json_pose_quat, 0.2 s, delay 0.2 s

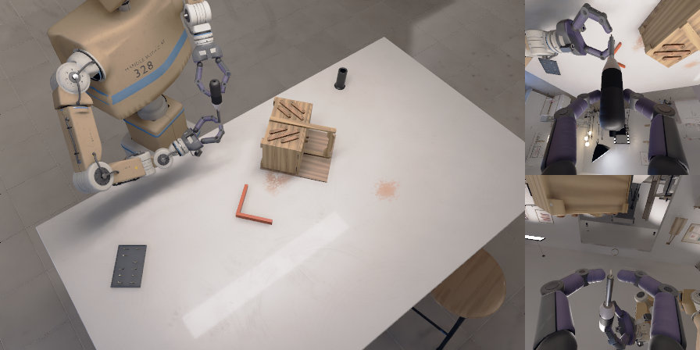R 363 -16 969, 44 87 21, -89 46 -5, 15, tips 0 -18 130, 0 14 131. L 358 -18 1124, 46 -38 -80, 63 78 -1, 28, tips 0 22 145, 0 -23 146. Base. Camera 996 -780 2135, -28 47 -84, 85 52 0
{"right": {"position": [0.363, -0.016, 0.969], "rotation": [0.674, -0.343, 0.526, 0.389], "gripper": 0.015, "thumb": [0.000, -0.018, 0.130], "index": [0.000, 0.014, 0.131]}, "left": {"position": [0.358, -0.018, 1.124], "rotation": [0.295, 0.315, 0.896, -0.110], "gripper": 0.028, "thumb": [0.000, 0.022, 0.145], "index": [0.000, -0.023, 0.146]}, "base": [0.000, 0.000, 0.000]}

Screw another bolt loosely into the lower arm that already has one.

{"right": {"position": [0.356, -0.030, 0.965], "rotation": [0.671, -0.345, 0.529, 0.388], "gripper": 0.012, "thumb": [0.000, -0.015, 0.130], "index": [0.000, 0.013, 0.130]}, "left": {"position": [0.362, -0.013, 1.127], "gripper": 0.013, "thumb": [0.000, -0.006, 0.133], "index": [0.000, 0.018, 0.123]}}
